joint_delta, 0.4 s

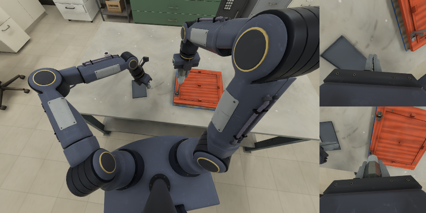R joints -45 26 -46 99 -2 63 3, 446 -194 199, 1 1 -100, -2 -100 -1, 34. L joints 17 67 58 89 -63 62 11, 502 -13 65, -1 -33 -94, -73 -64 23, 2. Torso joints 454. Base. Camera 35 -10 688, 45 -7 -89, -16 -99 0

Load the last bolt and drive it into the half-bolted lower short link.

R498501500509499487503467 L535522511489564408707499 B500500500
